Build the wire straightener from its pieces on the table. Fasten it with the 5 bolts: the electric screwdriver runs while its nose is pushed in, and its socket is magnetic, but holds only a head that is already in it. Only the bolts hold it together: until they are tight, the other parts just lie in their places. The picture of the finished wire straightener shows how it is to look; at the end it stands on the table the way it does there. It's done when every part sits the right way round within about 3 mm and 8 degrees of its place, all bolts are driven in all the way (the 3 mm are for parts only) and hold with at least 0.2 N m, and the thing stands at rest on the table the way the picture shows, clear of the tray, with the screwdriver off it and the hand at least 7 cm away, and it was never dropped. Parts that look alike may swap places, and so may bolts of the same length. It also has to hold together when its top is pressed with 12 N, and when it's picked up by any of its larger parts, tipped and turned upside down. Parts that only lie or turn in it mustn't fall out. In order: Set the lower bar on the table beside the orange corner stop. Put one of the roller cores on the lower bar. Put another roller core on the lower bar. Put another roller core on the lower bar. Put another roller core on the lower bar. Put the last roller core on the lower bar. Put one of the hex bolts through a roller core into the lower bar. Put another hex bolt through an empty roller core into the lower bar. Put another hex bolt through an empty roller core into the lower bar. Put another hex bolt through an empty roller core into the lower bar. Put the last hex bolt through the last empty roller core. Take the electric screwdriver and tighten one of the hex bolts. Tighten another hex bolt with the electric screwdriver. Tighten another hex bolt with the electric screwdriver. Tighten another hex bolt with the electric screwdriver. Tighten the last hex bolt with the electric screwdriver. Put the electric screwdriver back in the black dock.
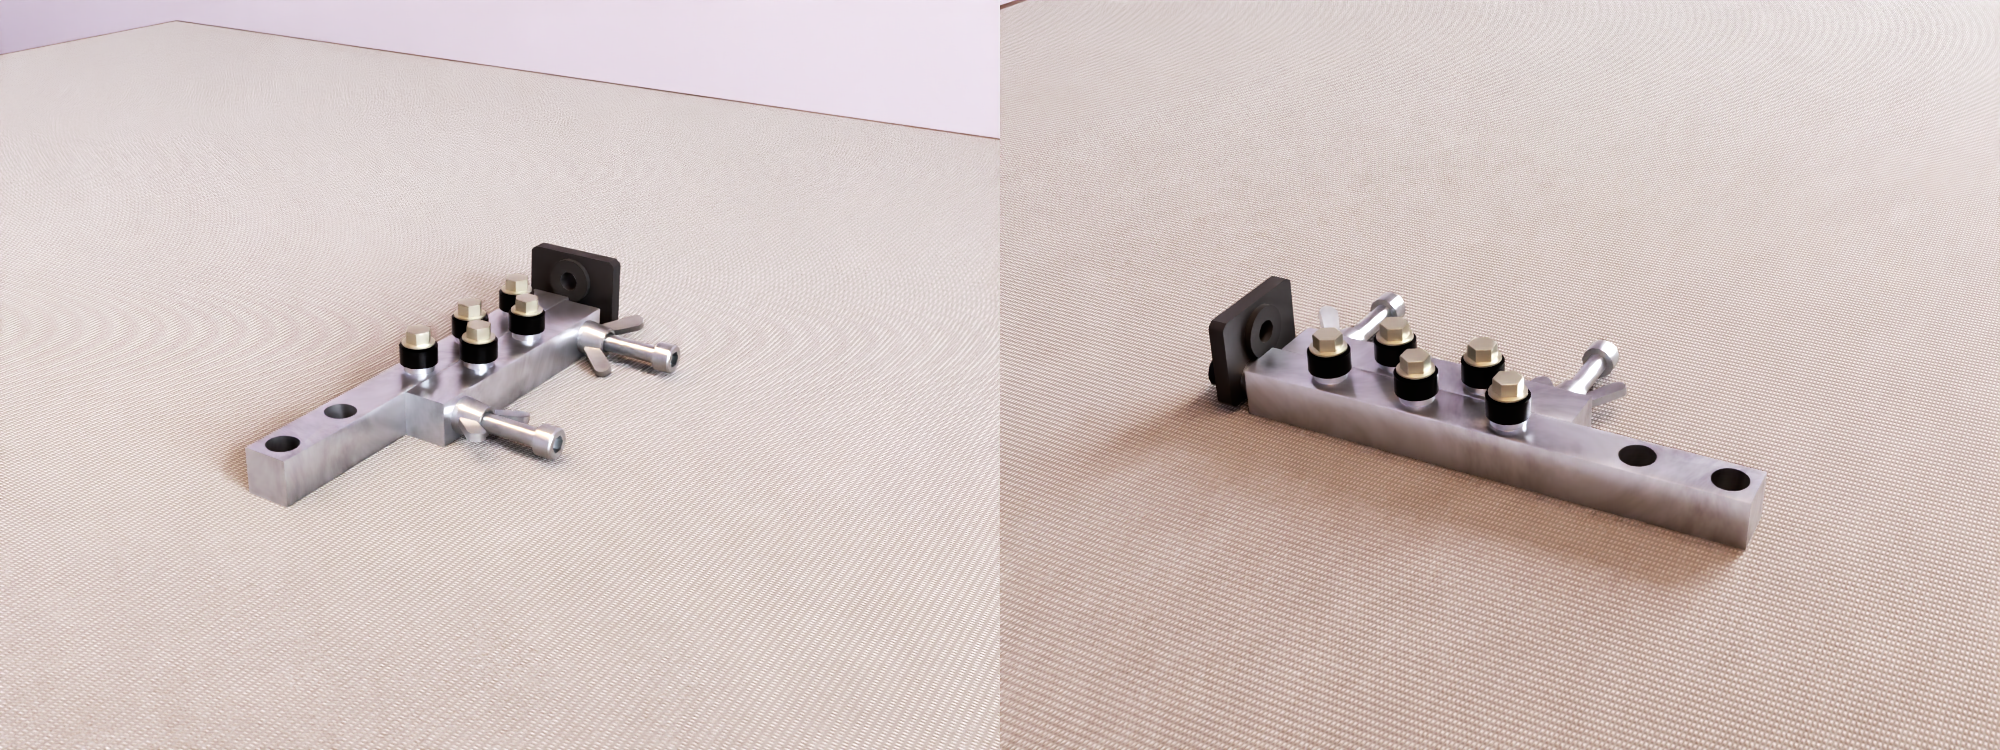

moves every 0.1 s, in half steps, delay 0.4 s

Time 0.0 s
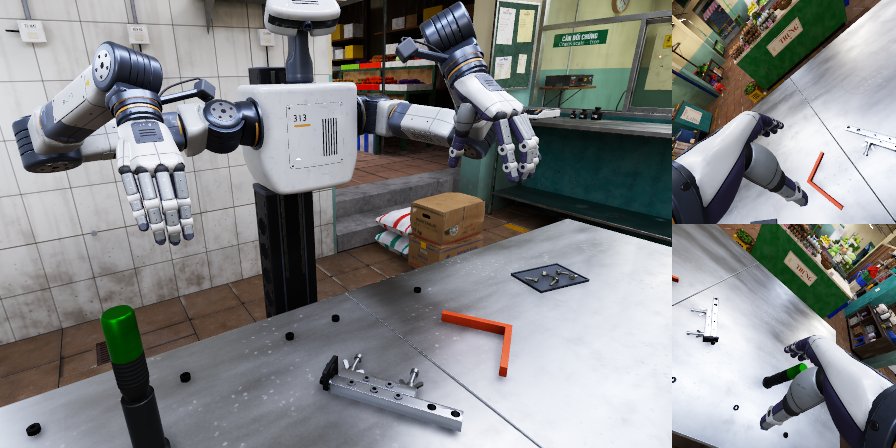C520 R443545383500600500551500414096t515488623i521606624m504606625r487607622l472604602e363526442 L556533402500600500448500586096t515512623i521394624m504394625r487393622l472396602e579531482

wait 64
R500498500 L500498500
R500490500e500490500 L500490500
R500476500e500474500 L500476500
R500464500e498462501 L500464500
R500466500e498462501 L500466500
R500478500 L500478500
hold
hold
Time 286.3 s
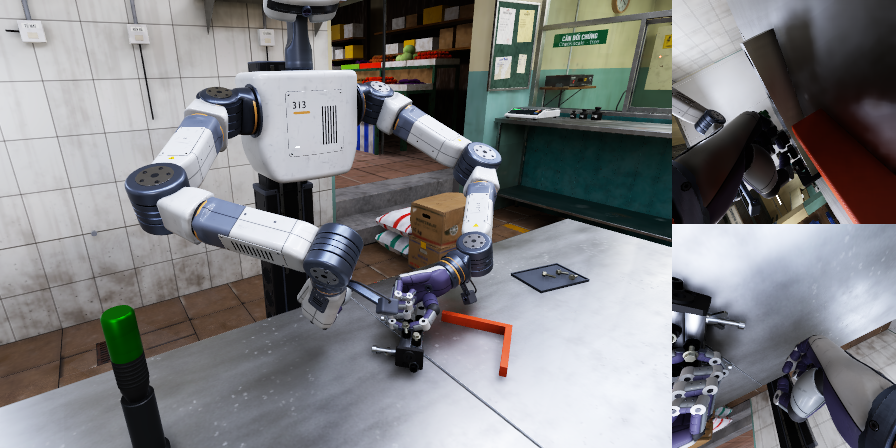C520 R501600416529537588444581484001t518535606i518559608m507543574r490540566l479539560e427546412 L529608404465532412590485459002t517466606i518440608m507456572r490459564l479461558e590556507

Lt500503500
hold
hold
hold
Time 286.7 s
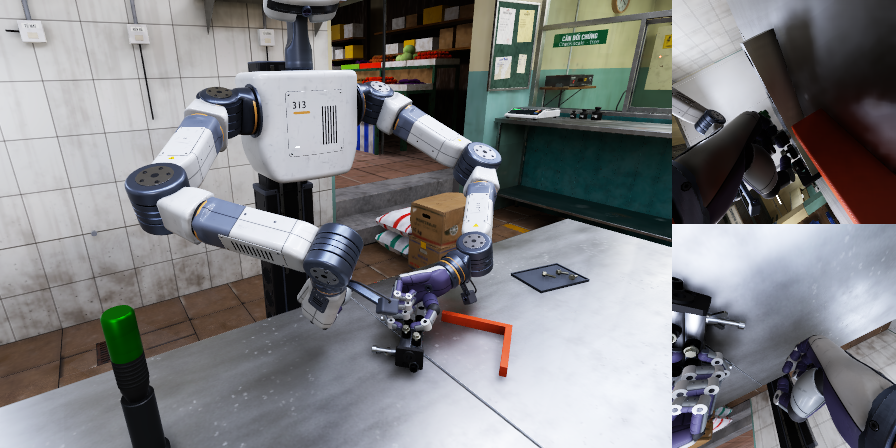C520 R501600416529537588444581484001t518535606i518559608m507543574r490540566l479539560e427546412 L529608404465532412590485459008t517470607i518437608m506457574r490459565l479461559e590556507

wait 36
L500482500
L498456501500502500500
L506442519502516499500
L518440545504534498500i500501499
L530456570507546496500
L533474589511552494500t500499500i500501500
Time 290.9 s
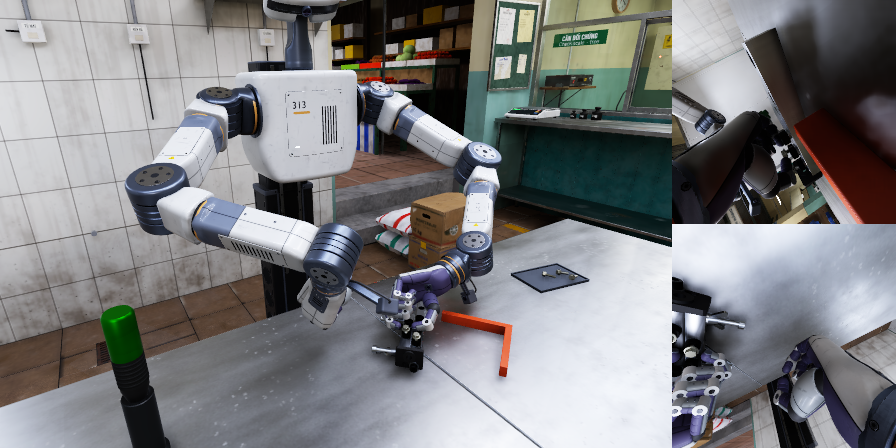C520 R501600416529537588444581484001t518535606i518559608m507543574r490540566l479539560e427546412 L529606404465531412590485459009t517470606i517436608m506457574r490459565l479461559e592553507

L541488591513552491500
L551494584516552484500i500501500
L560500576519548480500t500499500e507454487
L569506571520546478500
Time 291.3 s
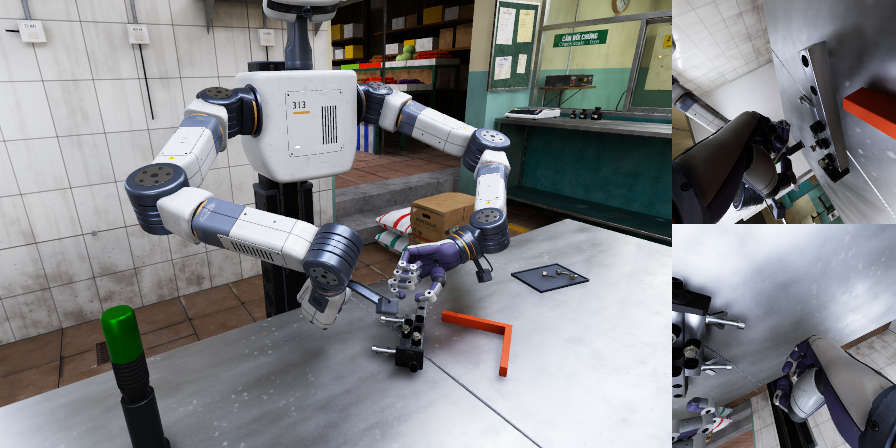C520 R501600416530537588444581484001t518535606i518559608m507543574r490540566l479539560e427546412 L533595416445535424576485437009t517470606i518436608m506457574r490459565l479461559e598544510

L576510568520546473500
L576512563517544468500
L581510556515542464500
L583510548514538463500
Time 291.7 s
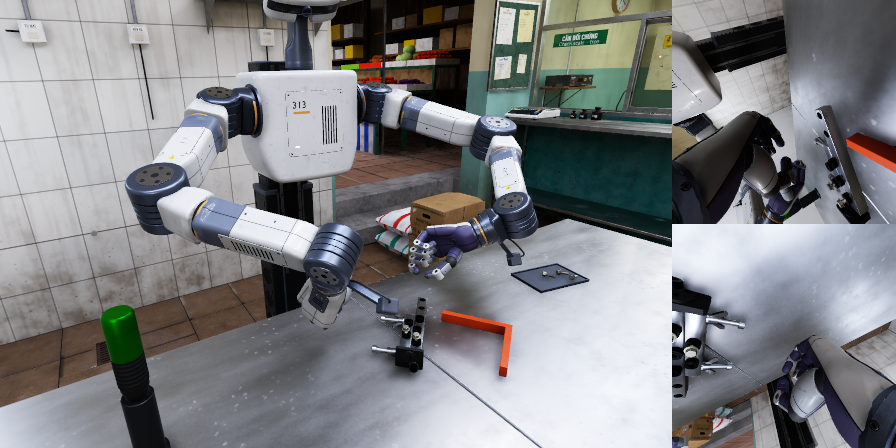C520 R501600416530537588444581484001t518535606i518559608m507543574r490540566l479539560e427546412 L544595435428550452548486413008t517469606i518437608m506457574r490459565l479461559e600535509

L588512543513536461500
L588514539509536458500e496464489
L590516535506534458500
L594518533504532457500
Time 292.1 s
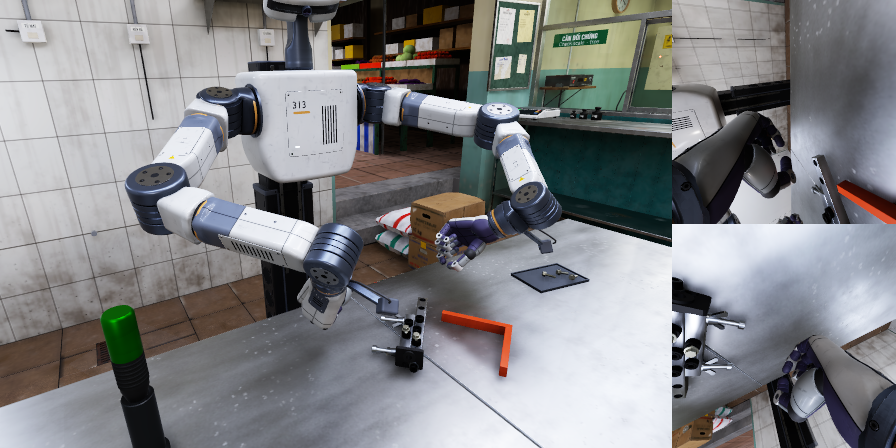C520 R501600416530537588444581484001t518535606i518559608m507543574r490540566l479539560e427546412 L561598448432570481517489402007t517469606i518437608m506457574r490459565l479461559e600528506

L596520529499530457500
L594518526497528458500
L592518529495526457500
L589518533493526458500e514474525
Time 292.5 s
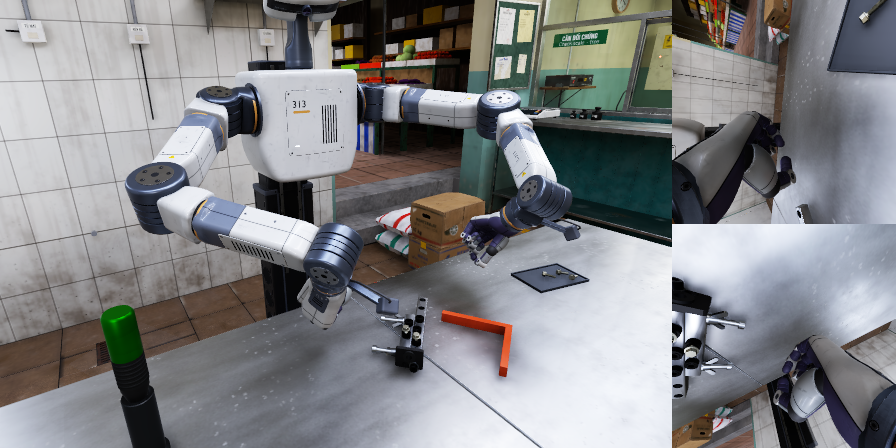C520 R501600416530537588444581484001t518535606i518559608m507543574r490540566l479539560e427545412 L580601457453588500490494401007t517469606i518437608m506457574r490459565l479461559e600522505

Re500502500 L585518538493522463500
L579518539493518470500
L562518534494512481500e520508539
L546512525
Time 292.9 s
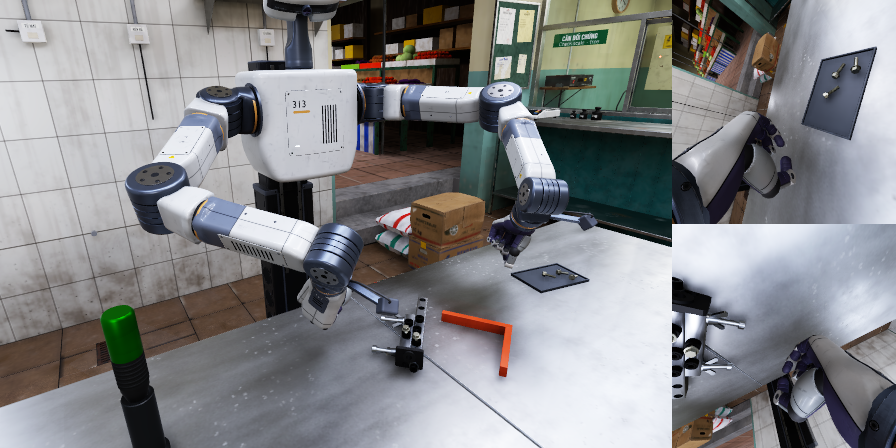C520 R501600416530537588444581484001t518535606i518559608m507543574r490540566l479539560e427545412 L601605463481598503469497405007t517469606i518437608m506457574r490459565l479461559e602517509

L525508516
hold
L501502502
hold
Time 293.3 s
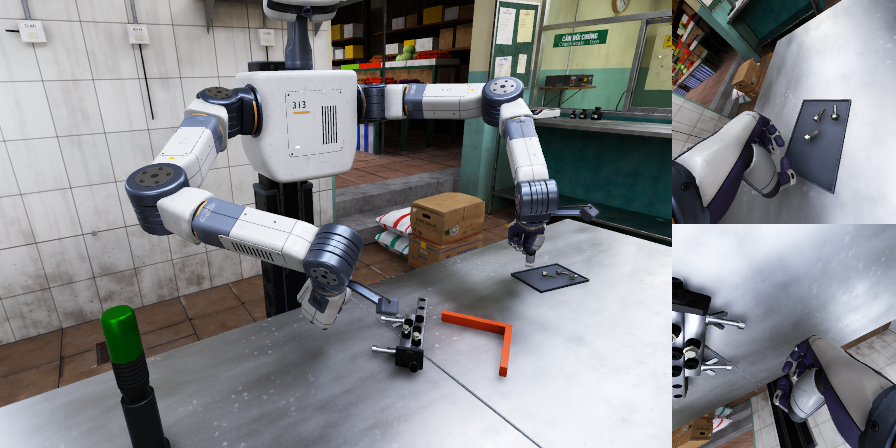C520 R501600416529538588444581484001t518535606i518559608m507543574r490540566l479539560e426546412 L617609471500600500458500409007t517469606i518437608m506457574r490459565l479461559e606518517

hold
hold
hold
hold
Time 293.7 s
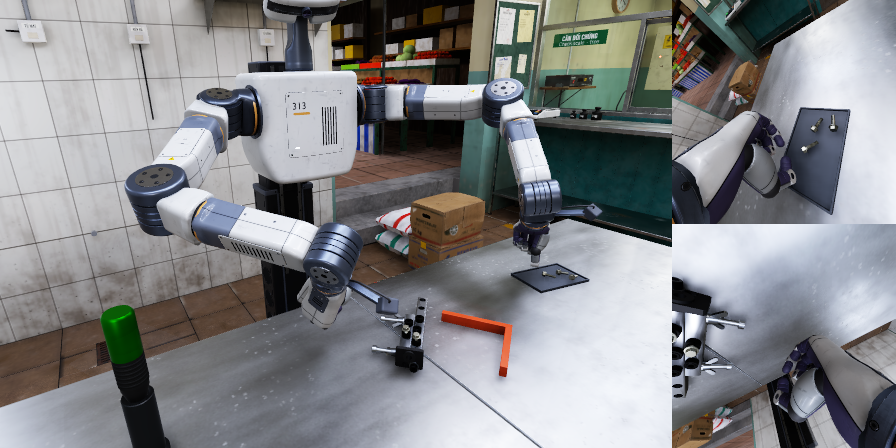C520 R501600416530537588444581484001t518535606i518559608m507543574r490540566l479539560e426546412 L619610472500600500458500409007t517469606i518437608m506457574r490459565l479461559e606518518

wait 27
L509502495500498500500
L527506487502496499500
L538512481502496499500
L531524485500496500500
L518530492
L505528497
